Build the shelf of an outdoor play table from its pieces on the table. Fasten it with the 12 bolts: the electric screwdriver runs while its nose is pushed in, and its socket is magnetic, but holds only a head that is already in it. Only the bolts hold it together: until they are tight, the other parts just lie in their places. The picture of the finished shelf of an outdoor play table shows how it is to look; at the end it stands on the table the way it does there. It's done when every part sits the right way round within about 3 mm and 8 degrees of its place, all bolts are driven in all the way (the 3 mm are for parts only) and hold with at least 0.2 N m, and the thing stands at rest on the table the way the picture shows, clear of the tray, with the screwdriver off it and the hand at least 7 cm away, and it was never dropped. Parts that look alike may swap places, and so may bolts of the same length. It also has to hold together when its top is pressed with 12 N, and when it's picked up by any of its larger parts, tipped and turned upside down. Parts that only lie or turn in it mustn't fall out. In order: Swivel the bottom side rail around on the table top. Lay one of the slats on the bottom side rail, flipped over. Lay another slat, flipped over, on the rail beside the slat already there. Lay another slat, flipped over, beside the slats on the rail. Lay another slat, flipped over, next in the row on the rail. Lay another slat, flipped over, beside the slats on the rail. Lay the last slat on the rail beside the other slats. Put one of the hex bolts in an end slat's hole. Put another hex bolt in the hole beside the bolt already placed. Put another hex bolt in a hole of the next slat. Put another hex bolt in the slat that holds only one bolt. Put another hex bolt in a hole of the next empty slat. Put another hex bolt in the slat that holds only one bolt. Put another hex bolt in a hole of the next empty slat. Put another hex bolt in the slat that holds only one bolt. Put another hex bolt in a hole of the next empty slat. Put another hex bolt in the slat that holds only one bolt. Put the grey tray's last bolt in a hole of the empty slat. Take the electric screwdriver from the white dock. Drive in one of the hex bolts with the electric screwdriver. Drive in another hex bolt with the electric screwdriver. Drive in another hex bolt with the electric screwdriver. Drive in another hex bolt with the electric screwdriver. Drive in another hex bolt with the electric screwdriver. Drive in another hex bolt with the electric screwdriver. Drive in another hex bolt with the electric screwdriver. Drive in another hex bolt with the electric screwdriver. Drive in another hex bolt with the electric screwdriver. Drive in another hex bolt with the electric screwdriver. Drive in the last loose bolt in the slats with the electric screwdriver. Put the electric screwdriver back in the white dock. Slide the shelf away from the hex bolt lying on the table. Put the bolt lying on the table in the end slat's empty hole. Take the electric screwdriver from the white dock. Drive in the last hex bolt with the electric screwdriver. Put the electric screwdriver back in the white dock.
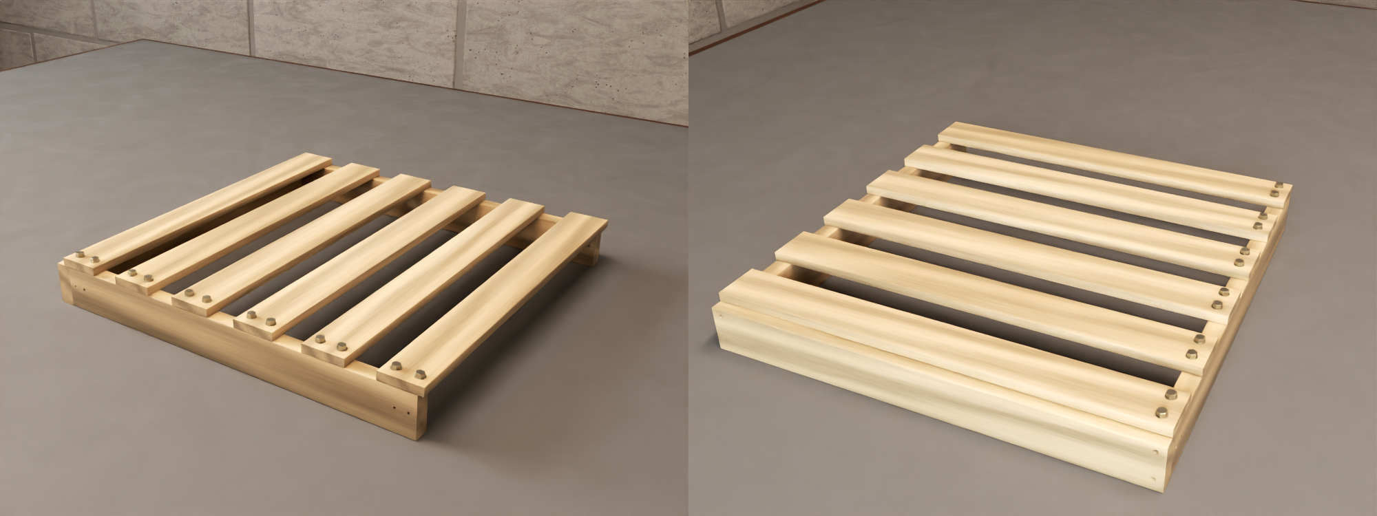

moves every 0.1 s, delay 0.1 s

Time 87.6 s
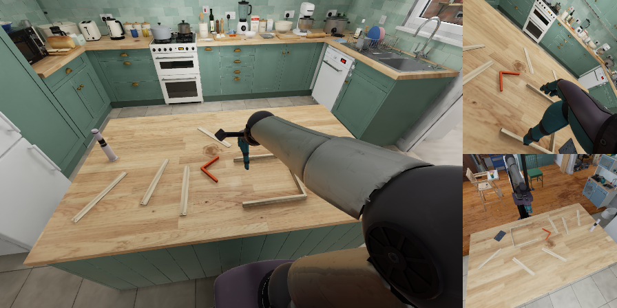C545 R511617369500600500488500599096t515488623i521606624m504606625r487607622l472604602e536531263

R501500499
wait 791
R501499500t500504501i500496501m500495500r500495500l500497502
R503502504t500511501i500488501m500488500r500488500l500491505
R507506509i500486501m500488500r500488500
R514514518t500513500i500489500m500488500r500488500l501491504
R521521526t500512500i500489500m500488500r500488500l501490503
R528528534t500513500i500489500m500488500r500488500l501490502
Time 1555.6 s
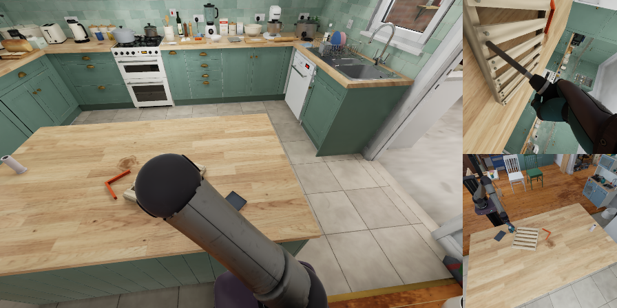C545 R453662389535547581406512533000t535564602i520538567m506537567r491533562l478532560e476558291

R506500508492500504500
R502490500499500501500
R498484492505500499500
R494481483511500496500
R491479477516500494500
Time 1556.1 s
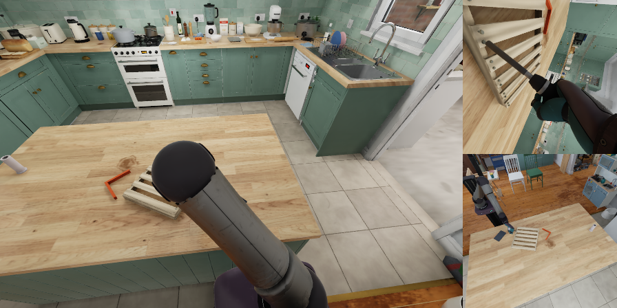C545 R454661390534552579406511533000t535564602i520538567m506537567r490533562l478532560e481556296

R489479471519500492500
R488480468521500491500
R489483468520500491500
R490485471519501492500e479516463
R493489477514501494500
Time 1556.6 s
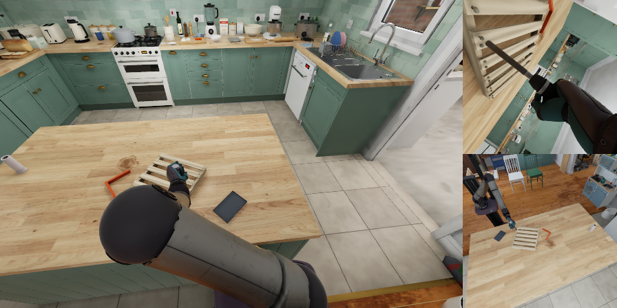C545 R449651377538520590408513536000t535564602i520538567m506537567r490533562l478532560e469560274

R495493483510501496500
hold
R500498496
R501498499501500500500
R501499499r499510492
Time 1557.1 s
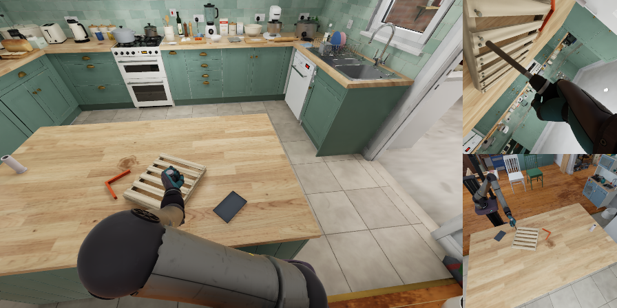C545 R447649373539510591408513538000t535564602i520538567m506537567r490533562l478532560e466563269

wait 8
Rl499510487
hold
hold
Rl499510488
hold
hold
hold
hold
hold
Rl500510488
hold
Ri500508489
hold
Rm499510492
hold
hold
hold
hold
Ri501508490
hold
hold
R501499500499500500500
R501501500
R501503501
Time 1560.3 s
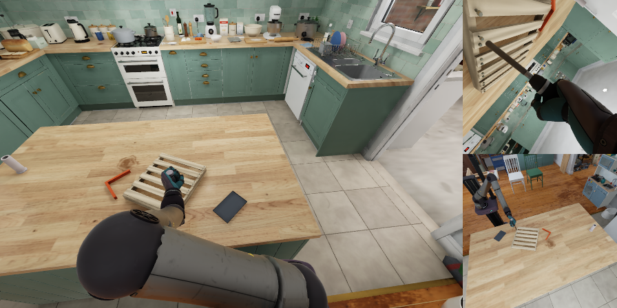C545 R447649373539510592408513538000t535564602i520538567m505537567r491533562l478532559e466563269

R501504500499500500500
R501503500m500510493
hold
hold
hold
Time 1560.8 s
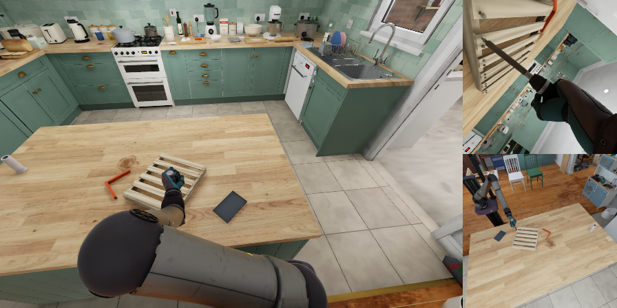C545 R447650374539510591408514538000t535564602i520538567m506537567r491533562l478532559e465564269

hold
hold
hold
hold
hold
Rm500509492
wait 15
Rm500510493
Rl500510489
hold
hold
hold
Rl499510488
hold
hold
hold
hold
hold
hold
Rm499509492
hold
hold
hold
hold
hold
Ri500508491
hold
Rm500510492
hold
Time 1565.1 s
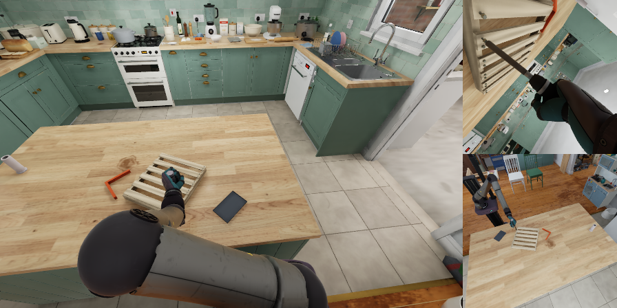C545 R447650374539510591408514538000t535564602i520538567m505537567r491533562l478532560e465564269

hold
R501499499i501508490
R501501499
R501502499
R501502500
R501501500
R501501499
R501501499
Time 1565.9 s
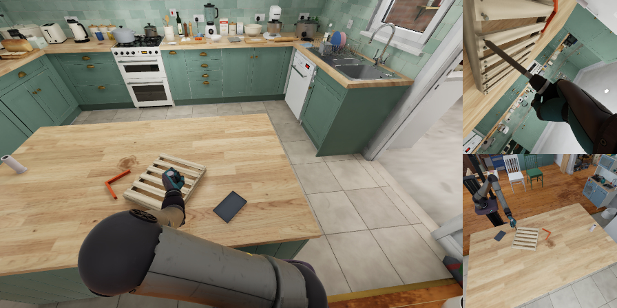C545 R447652374539510591408514538000t535564602i520538567m505537567r491533562l478532560e465565270

R501502499l500510488
R501502500
R502502500
R502501500
R502502500
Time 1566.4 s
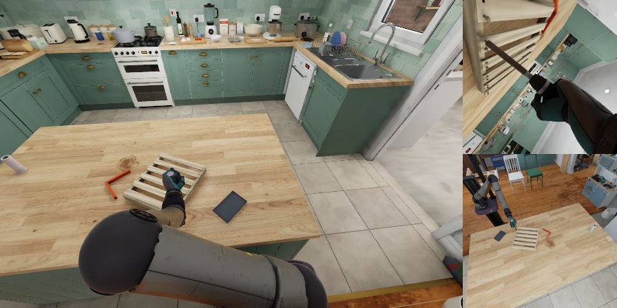C545 R447652374539511591408514537000t535564602i520538567m505537567r491533562l478532560e464565270

hold
R501502500
R501502500
hold
Rm500510492
R501502500
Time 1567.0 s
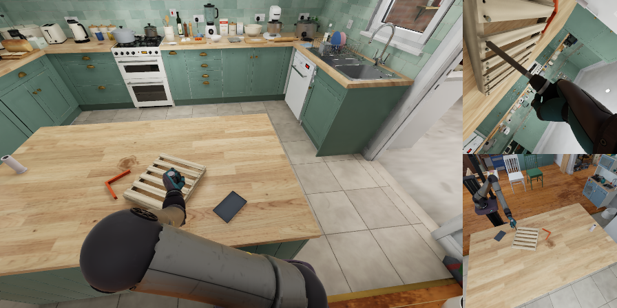C545 R447653374539512591408513537000t535564602i520538567m505537567r491533562l478532560e464565271

hold
hold
R501502499
hold
R501503499
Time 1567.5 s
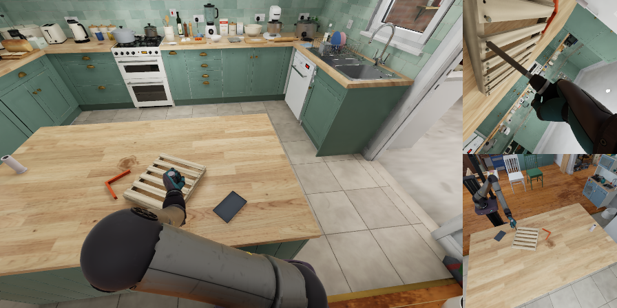C545 R447653374539512591408513537000t535564602i520538567m505537567r491533562l478532560e464566271

hold
hold
hold
Rl499509487
hold
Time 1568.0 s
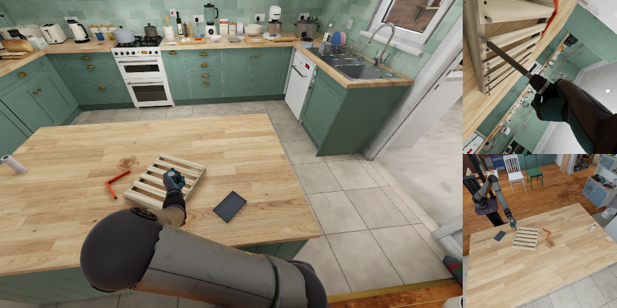C545 R447653374539512591408513537000t535564602i520538567m505537567r491533562l478532560e464566271

hold
hold
R501502499
Rl500510488
R501503499
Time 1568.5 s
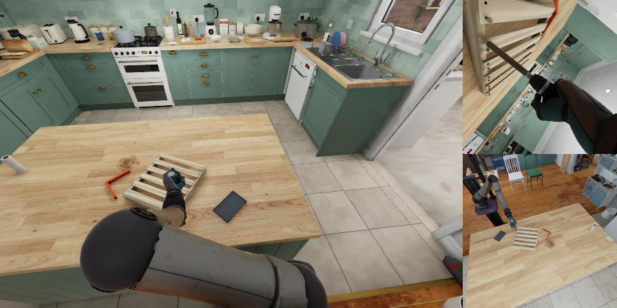C545 R447653374539512591408513537000t535564602i520538567m505537567r491533562l478532559e464566271

hold
hold
Rr499510491
hold
hold
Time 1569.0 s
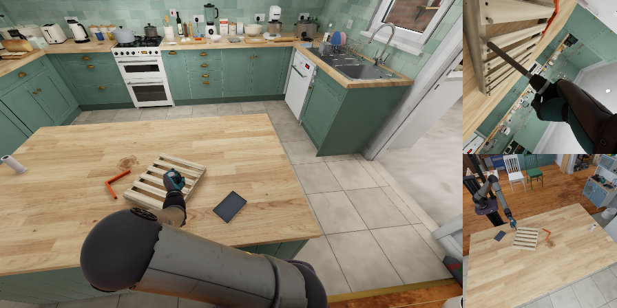C545 R447654374539512591408513537000t535564602i520538567m505537567r491533562l478532559e464566271

hold
hold
R501502500r499510492
hold
hold
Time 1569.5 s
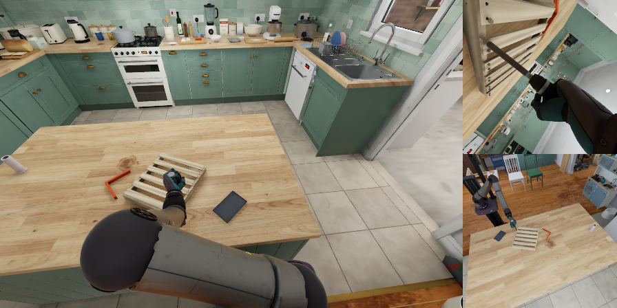C545 R447654374539512591408513537000t535564602i520538567m505537567r491533562l478532559e464566271

R501502499m500510493
hold
R501503499
hold
hold
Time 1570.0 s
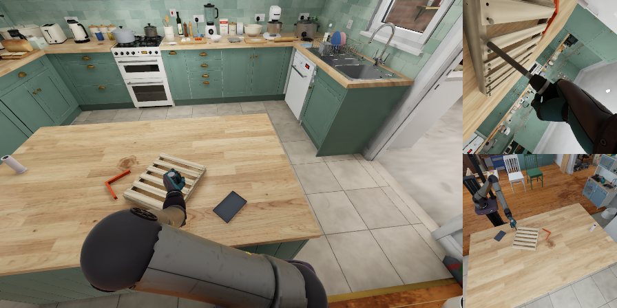C545 R447654374539512591408513537000t535564602i520538567m506537567r491533562l478532559e464566271

hold
hold
hold
R501501499
hold
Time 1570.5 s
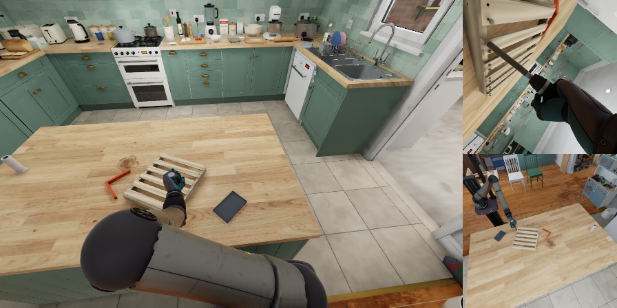C545 R447654374539512591408513537000t535564602i520538567m506537567r491533562l478532559e463566271

hold
hold
Rm500509492
R501502500
Rl500510488
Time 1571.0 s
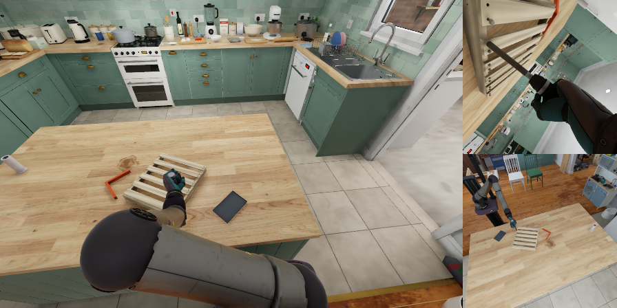C545 R447654374539512591408513537000t535564602i520538567m506537567r491533562l478532560e464566271

Ri501508489r499510492
hold
R501502499
hold
hold
